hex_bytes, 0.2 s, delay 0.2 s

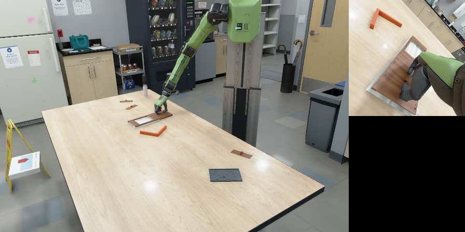R -128 758 1810, -3 100 8, -78 3 -63, 17, tips 18 23 107, 17 67 108, 6 44 74, -10 40 66. Base. Camera 778, -2 40 92, 100 4 0

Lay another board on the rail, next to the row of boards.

7FB7FF79F80A81D800D8C800800800800800800800800800800800800800800800
